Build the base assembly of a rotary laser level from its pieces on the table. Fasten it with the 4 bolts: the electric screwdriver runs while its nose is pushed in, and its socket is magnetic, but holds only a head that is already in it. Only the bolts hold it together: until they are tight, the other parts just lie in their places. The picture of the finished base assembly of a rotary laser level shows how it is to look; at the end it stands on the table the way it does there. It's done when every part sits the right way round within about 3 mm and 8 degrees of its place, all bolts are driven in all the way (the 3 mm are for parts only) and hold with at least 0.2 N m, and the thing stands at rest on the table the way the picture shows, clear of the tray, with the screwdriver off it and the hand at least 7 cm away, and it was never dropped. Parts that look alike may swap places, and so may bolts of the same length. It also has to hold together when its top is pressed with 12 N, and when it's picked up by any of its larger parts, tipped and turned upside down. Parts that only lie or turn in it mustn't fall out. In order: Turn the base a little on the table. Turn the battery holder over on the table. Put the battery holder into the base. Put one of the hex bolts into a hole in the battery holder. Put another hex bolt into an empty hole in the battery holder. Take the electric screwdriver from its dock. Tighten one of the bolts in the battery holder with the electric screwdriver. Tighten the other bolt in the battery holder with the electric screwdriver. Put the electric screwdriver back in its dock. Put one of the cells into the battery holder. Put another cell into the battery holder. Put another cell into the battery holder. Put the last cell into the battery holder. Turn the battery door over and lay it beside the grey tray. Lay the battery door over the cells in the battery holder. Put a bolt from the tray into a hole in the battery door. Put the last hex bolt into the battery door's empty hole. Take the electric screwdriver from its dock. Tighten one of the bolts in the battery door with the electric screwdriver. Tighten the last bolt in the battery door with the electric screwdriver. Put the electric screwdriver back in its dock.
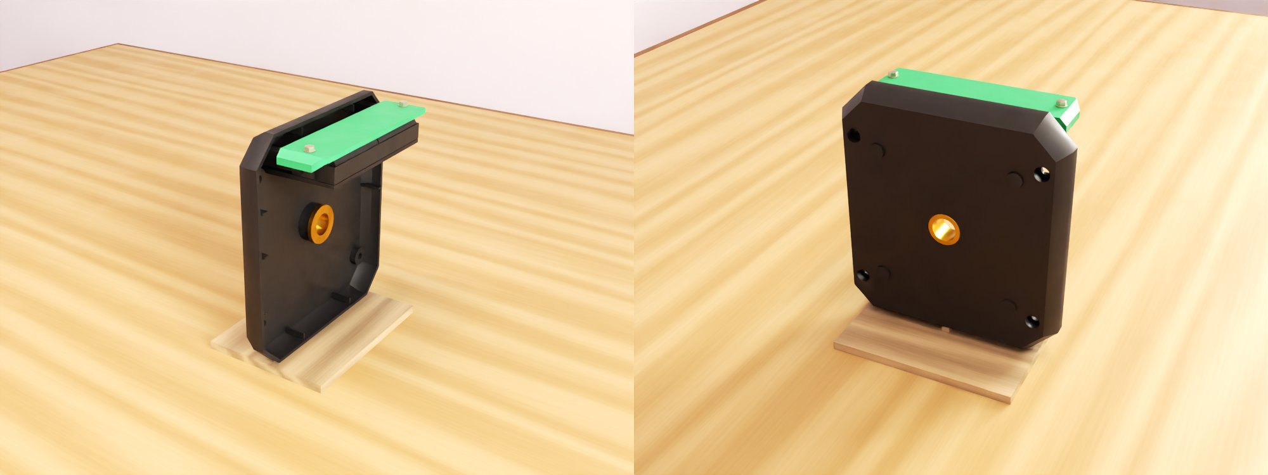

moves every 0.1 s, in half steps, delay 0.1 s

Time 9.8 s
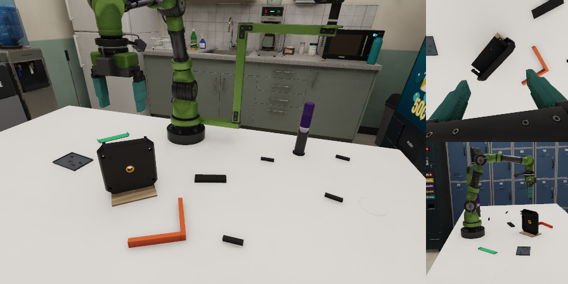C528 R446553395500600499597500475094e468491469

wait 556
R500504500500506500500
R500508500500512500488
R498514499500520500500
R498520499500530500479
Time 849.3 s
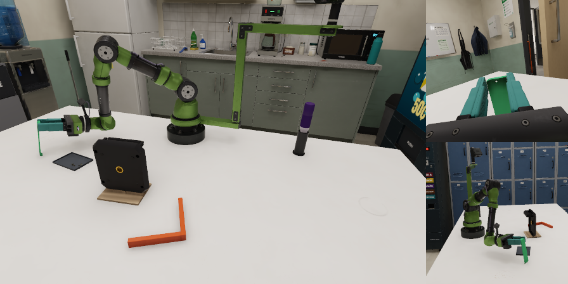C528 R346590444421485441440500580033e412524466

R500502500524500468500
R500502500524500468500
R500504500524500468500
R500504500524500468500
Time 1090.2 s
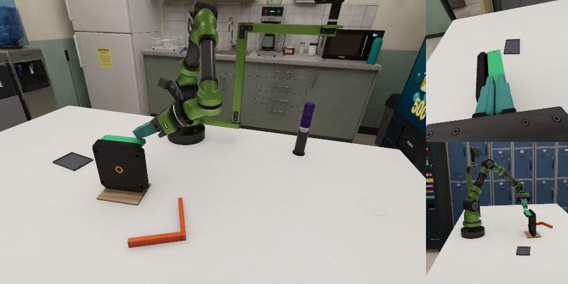C528 R451573399413548515517501599005e494500453

hold
R498502499
hold
R497502501
hold
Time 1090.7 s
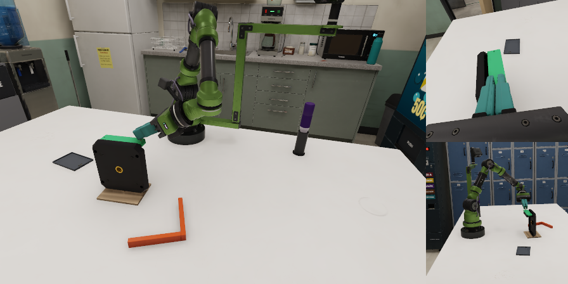C528 R451573399413548515517500599005e494500453

R497500501501500503500
R497500501502500508500
R500500500503500514500
R500498500503500517500
R503498499504500519500
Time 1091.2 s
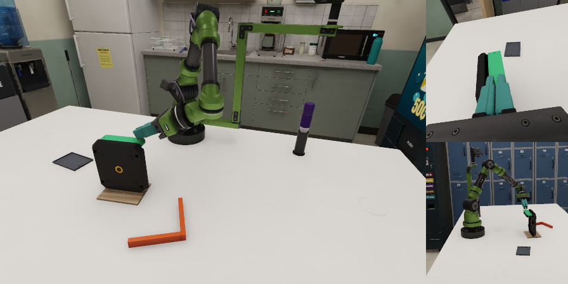C528 R451573399411543515517500599005e496501452

R504498501503500521500
R504498501501500520500
R504498501502500518500
R503500499503500517500
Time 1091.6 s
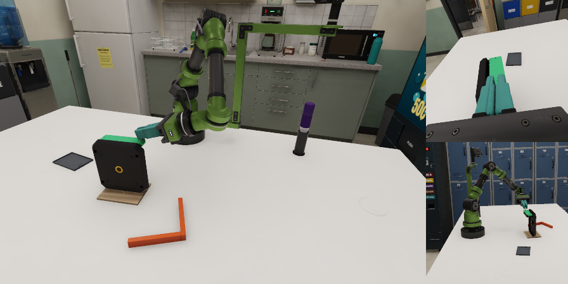C528 R452573399405527516517501599005e502506448

R503500499504500512500
R501500498501500506500
hold
R500502500
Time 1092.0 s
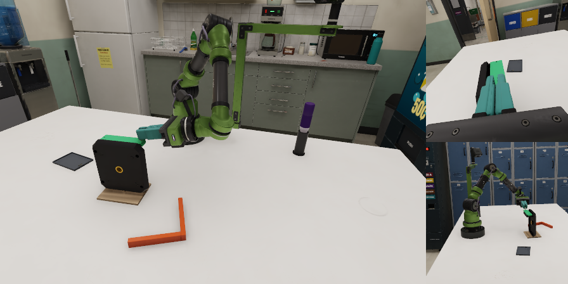C528 R452573399403520516517501599005e504508447

hold
hold
R500502500
hold
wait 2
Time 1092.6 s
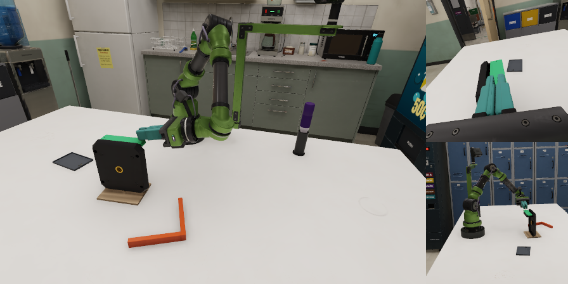C528 R452573399403520516517501599005e504509446

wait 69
R499500502
hold
R497502501
hold
hold
R500502500
hold
hold
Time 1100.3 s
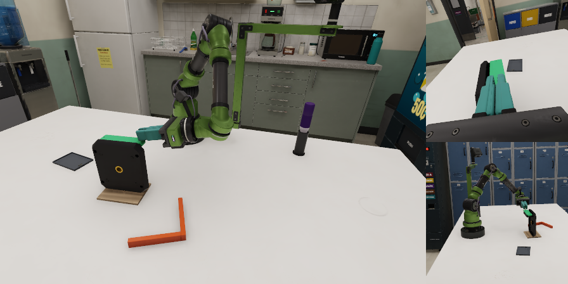C528 R452574399403520516517501599005e504509446

hold
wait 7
Re509504501
hold
hold
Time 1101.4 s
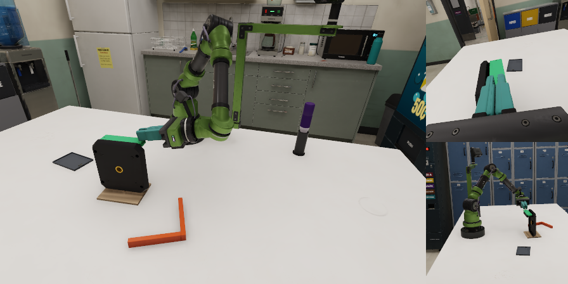C528 R452574399403520516517501599005e505509447

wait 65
R499502502500500500515
R500502500500500500504
hold
R497500501
hold
R500494500
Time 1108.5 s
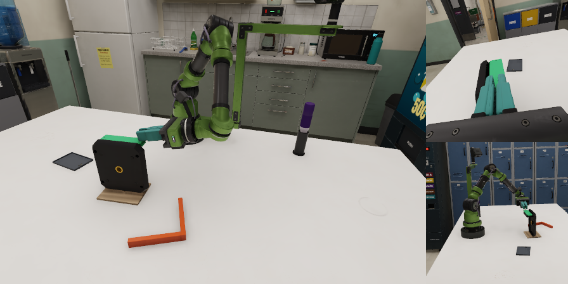C528 R452574399403520516517501599009e505509447

R503490499e492494502
R503486499
R500486500500500500517e486490503
R502490501
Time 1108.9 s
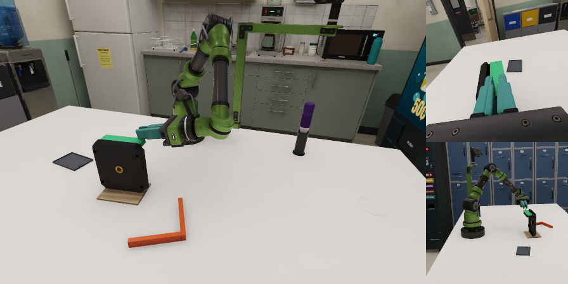C528 R452572399403520516517501599009e504508447

R502494501
hold
hold
R500500500
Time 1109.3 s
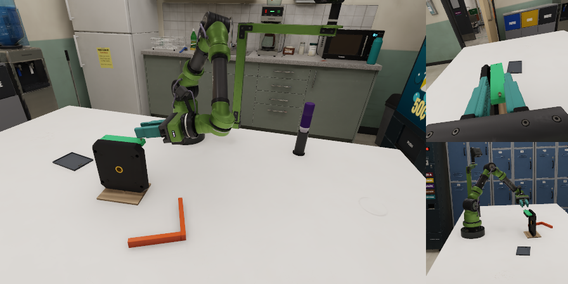C528 R453570399403520516517501599026e503507448

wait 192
R501498498
R510488500
R516478501498500499500e494488513
R491482506497502486500
R453492512496506473500
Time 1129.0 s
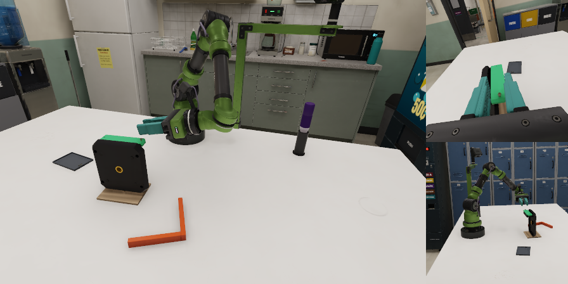C528 R453567400404524517517501598026e500504450

R424500519494506467500
R408506525491506463500
R404508531491508463500
R408508536491508463500
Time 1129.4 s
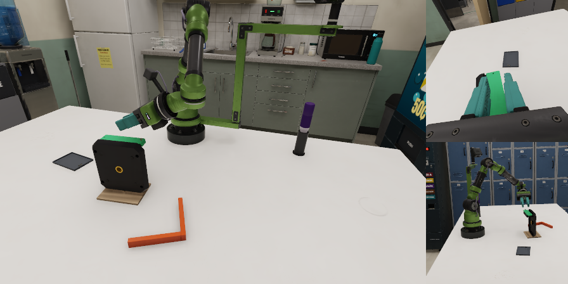C528 R435568405415550519523501597026e485495458

R409508538491506463500
R410510536490506462500
R415516536489508463500
R419520537490508464500
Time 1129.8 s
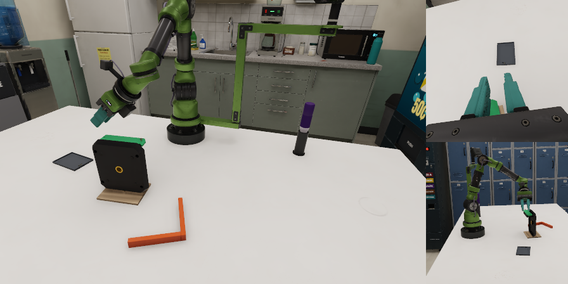C528 R417570412431570519528501596026e477492465

R429528534489506466500
R439534529490506469500
R451542522490506472500
R456548519489504473500
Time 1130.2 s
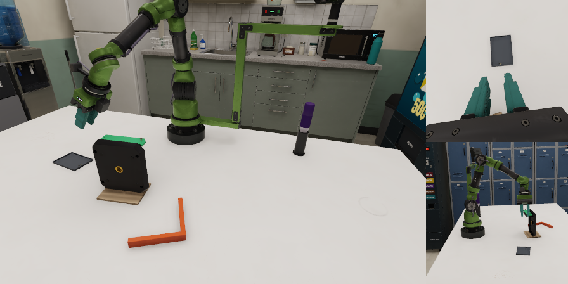C528 R402578419454587516533500594026e468492466

R462552517491504474500
R465554515491506474500
R469558513490504476500
R472560513490504479500
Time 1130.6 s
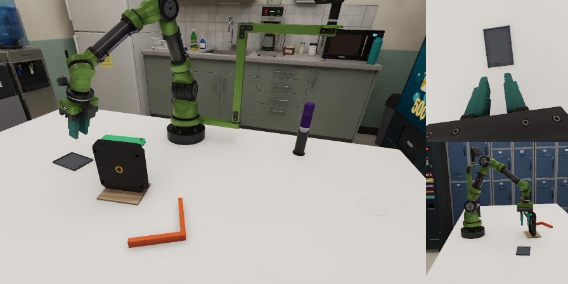C528 R394588422470595511536500593026e462494462

R475560512491504477500
R478560511490504476500
R478560511489506478500
R476558510490506479503
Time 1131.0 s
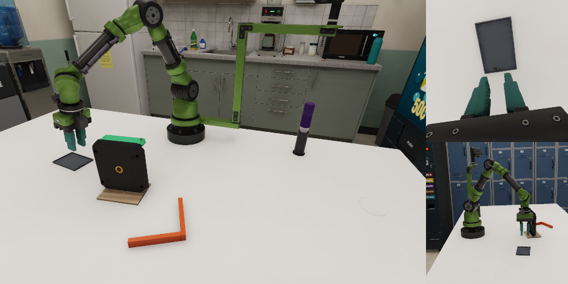C528 R389602425487599505539501592026e451499457

R479550510492504483500
R484538509493502486500
R492520504
R497506501499500497503
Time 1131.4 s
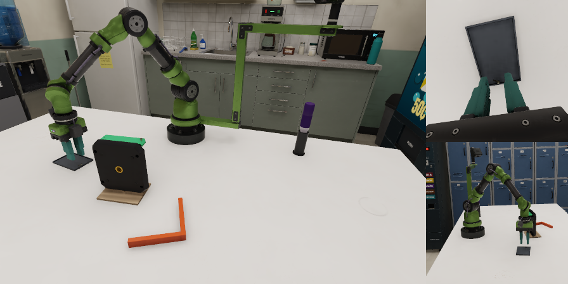C528 R385611427500600500542501591029e439505455

R500500500500500500495
R500500500
hold
R500500500500500500505
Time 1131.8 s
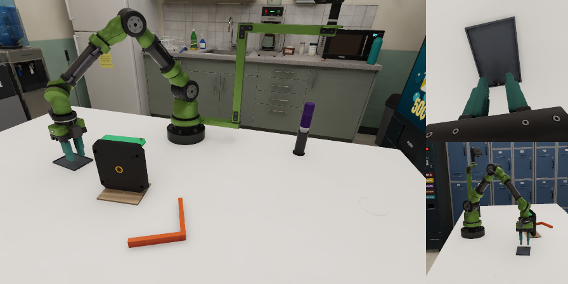C528 R384612427500600499542501591024e438505456

R500500500
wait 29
R504502498500500500494
R514504493
R522508489
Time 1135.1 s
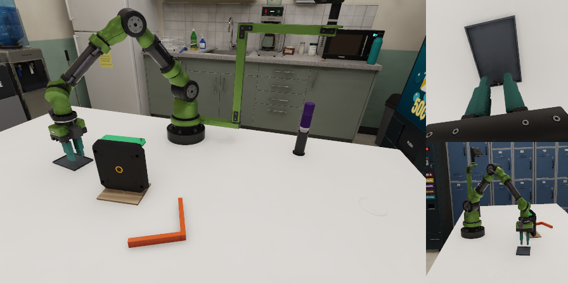C528 R386612426500600499542501591018e439505455

R522514489500500500494
R518518491
R513518495500500500496
R507514497
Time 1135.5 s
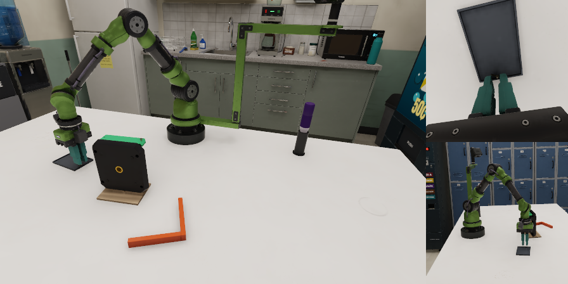C528 R390615424500600500542501591007e440505454

R503508499500500500497
hold
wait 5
R500502500
R500504500
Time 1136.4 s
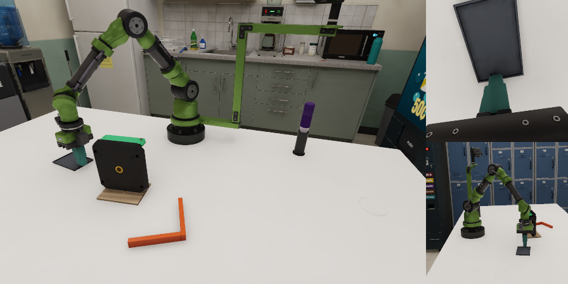C528 R390617424500600500542501591000e439506453

hold
R500502500
R499502502
R496502502
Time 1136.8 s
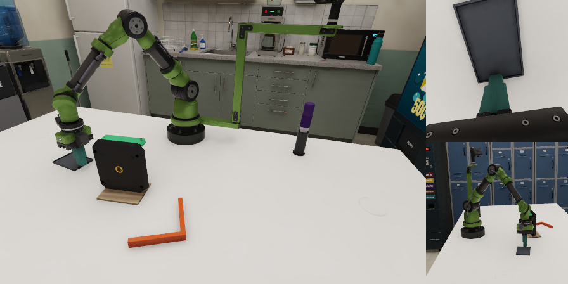C528 R390617424500600499542501591000e439506453

R493502503
R492502504
R492502504
R489502505
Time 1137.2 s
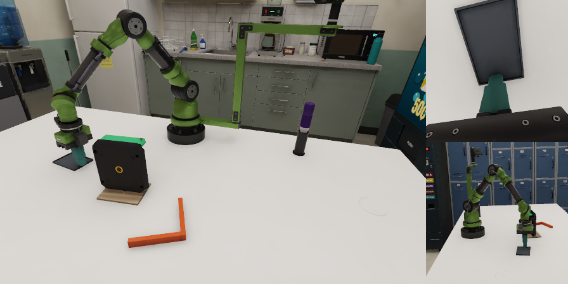C528 R389617425500600500542501591000e438506454

R487502505
R488500507
R489500505
R491502503
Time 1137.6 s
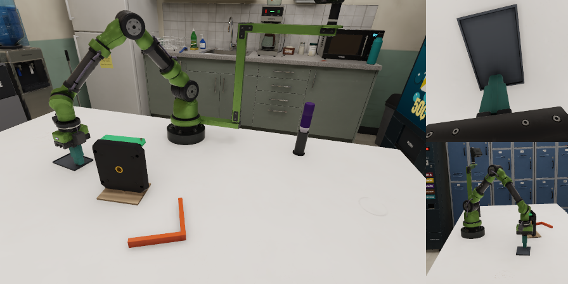C528 R386617426500600500542500591000e437507454

R493502503
hold
hold
hold
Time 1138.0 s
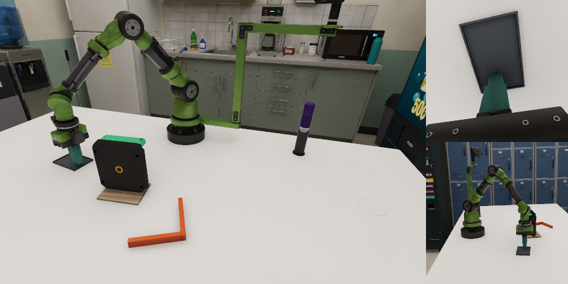C528 R385617427500600499542501591000e436507454

hold
hold
hold
Re477498530
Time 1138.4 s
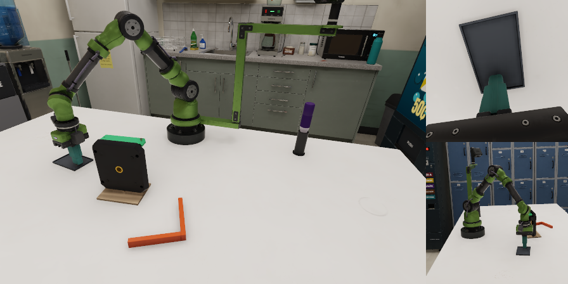C528 R385617427500600499542501591000e436507454

hold
R497500501
R498494499
R498486499
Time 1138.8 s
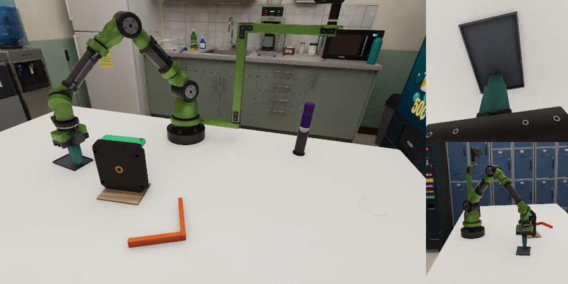C528 R385617427500600500542500591000e434507458

R499478497
R501474498
R500476500
R501478503
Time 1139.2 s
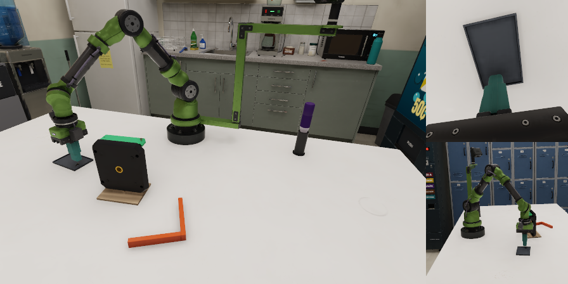C528 R385612426500600499542501591000e436505460

R501486503
hold
hold
hold
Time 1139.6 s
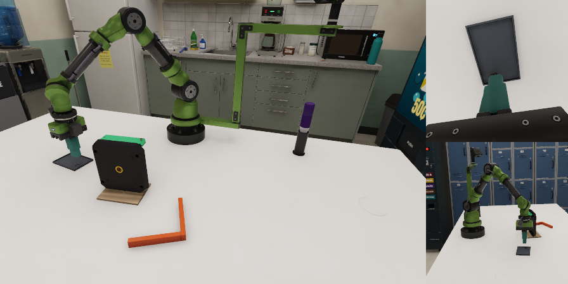C528 R385610427500600500542501591000e437504460

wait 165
R500500500500502500500
R498500499500510500500
R499500497500518500500
R499502497500526500500
R498504496500532500500
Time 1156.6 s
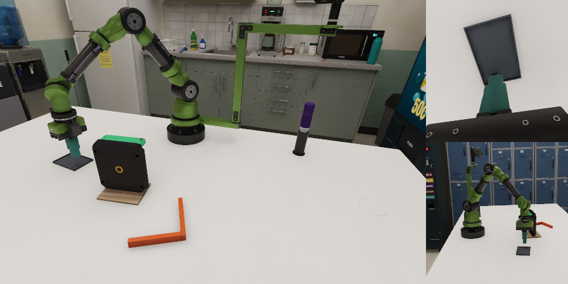C528 R385610426500600499548501588000e437504460

R498504496500536500500
R499504497500538500500
R499504497500538500500
R499504494500538500500
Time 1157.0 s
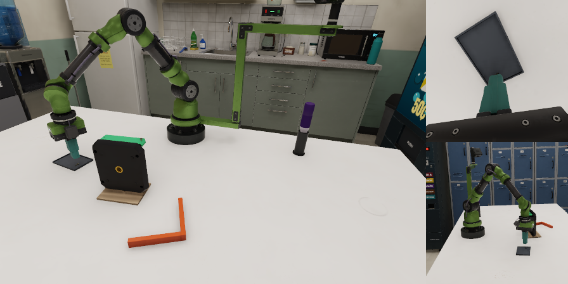C528 R385611426500600499572501569000e437505457

R498504496500538500500
R498502496500538500508
R499502497500538500500
R499504497500536500500
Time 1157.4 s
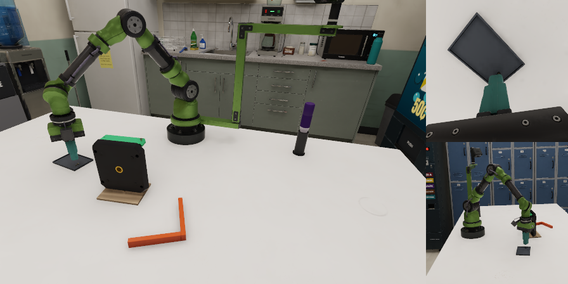C528 R384611425500600499587500549000e438506455

R499504497500536500500
R499504497500538500500
R499504497500538500500
R498504496500538500500
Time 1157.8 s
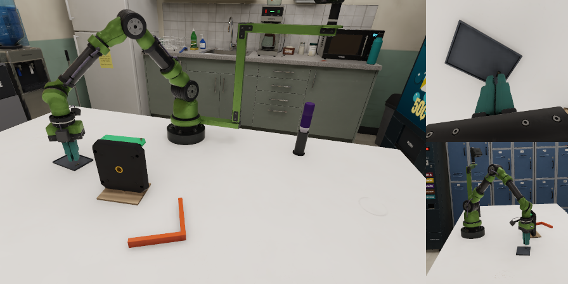C528 R384612424500600499597500523006e439506453

R498504496500538500500
R501504496500538500500
R499504497500538500500
R498504496500536500500
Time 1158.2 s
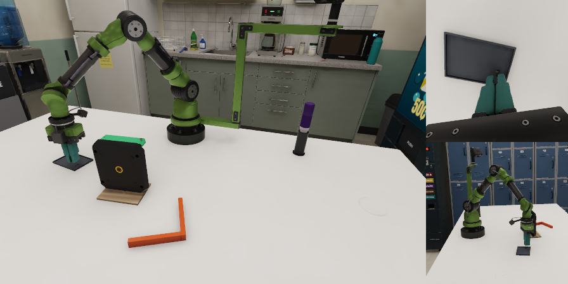C528 R384613424500600499600500494006e440508451

R498504496500534500500
R499504497500530500507
R498502499500522500500e506506487
R498502499500514500500
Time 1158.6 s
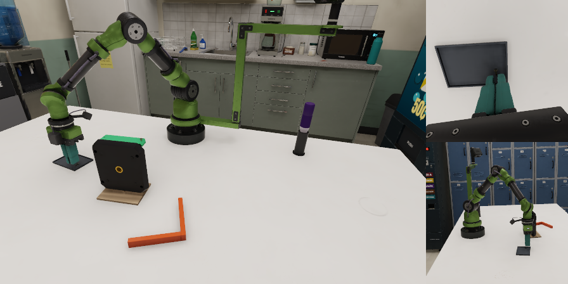C528 R384614423500600499594500467006e441509447

hold
hold
hold
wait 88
R502500504
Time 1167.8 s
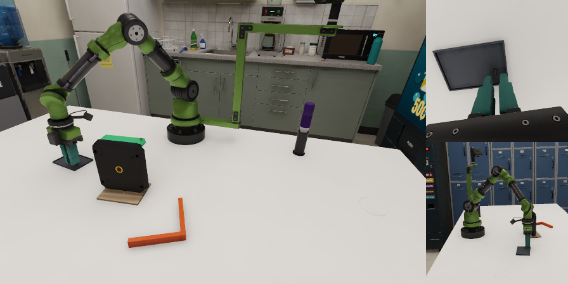C528 R384614423500600499593500463013e441509447

R506502516
R510504528
R511510529
R510516524
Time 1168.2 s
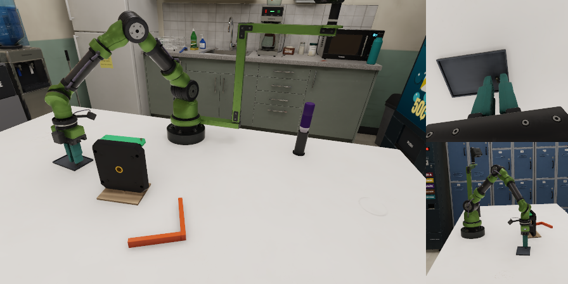C528 R385615427500600499593500463013e441508449

R505516513
R501514506
hold
hold
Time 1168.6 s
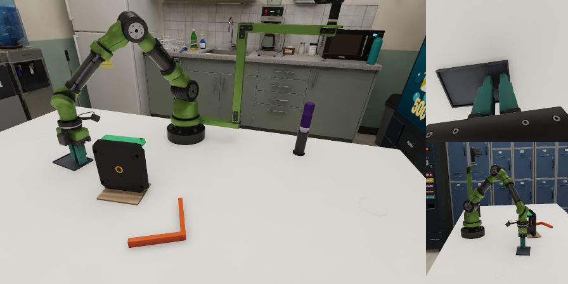C528 R386618429500600499593500463013e441508449

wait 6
R500502500
hold
R500504500
hold
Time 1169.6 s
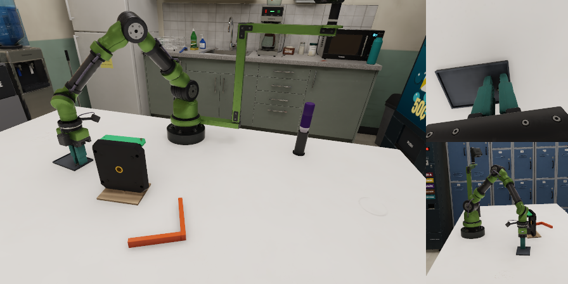C528 R386618429500600499593500463013e440508449

hold
hold
R500502500
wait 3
Re494498508
hold
hold
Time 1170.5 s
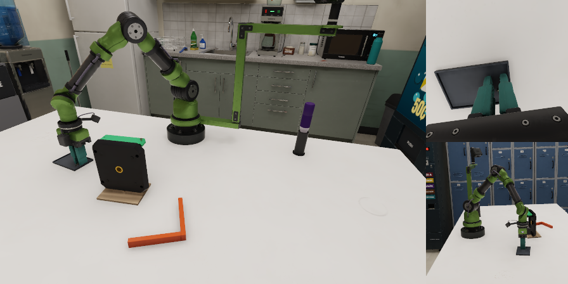C528 R386619429500600499593500463013e440508450

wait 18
R500502500500500500495
R499500497
hold
R499500497500500500497
